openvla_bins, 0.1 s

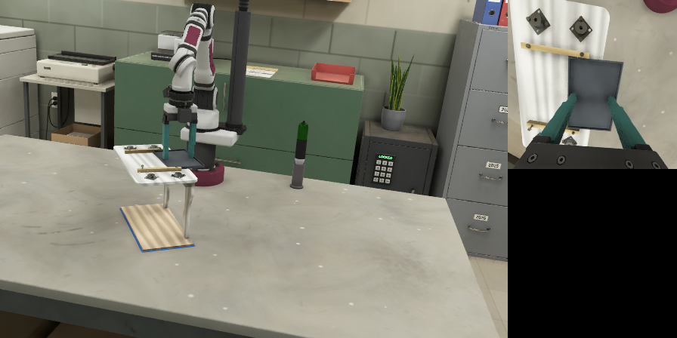R -205 -41 1508, -9 94 32, 89 -7 46, 60. Camera 669, 9 -94 -32

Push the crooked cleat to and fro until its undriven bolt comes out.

128 128 129 128 128 128 192
